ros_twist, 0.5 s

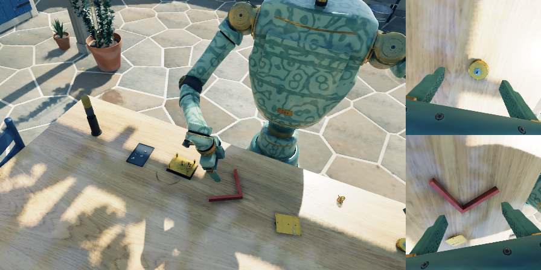R 426 -153 132, -22 32 -92, -96 -23 15, 90. L 387 519 91, 0 0 -100, -100 0 0, 90. Base. Camera 1054 35 983, -64 -26 -72, -41 91 3

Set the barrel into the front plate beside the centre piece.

right_twist: {linear: {x: 0.000, y: 0.000, z: 0.000}, angular: {x: 0.00, y: 0.00, z: 0.00}}
right_gripper: {position: 0.090}
left_twist: {linear: {x: 0.000, y: 0.000, z: 0.000}, angular: {x: 0.00, y: 0.00, z: 0.00}}
left_gripper: {position: 0.090}
cmd_vel: {linear: {x: 0.000, y: 0.021}, angular: {z: 0.000}}
